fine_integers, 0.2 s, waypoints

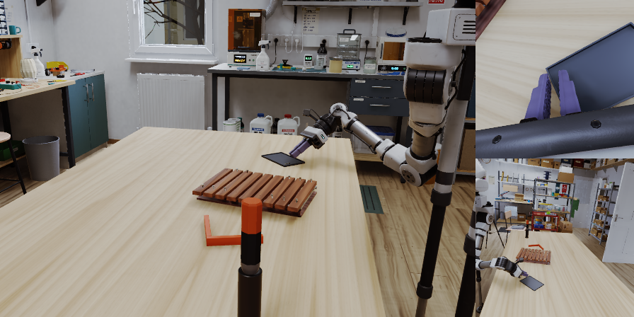R 577 -361 42, 69 39 -61, 41 -90 -11, 12. Base. Camera 547 1205 494, 14 -95 -29, -99 -15 1
57667,-36123,4185,-25424,-4841,-12117,1206,0,0,0

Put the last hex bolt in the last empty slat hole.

56852,-37267,3937,-25157,-4410,-12976,1206,5,40,1
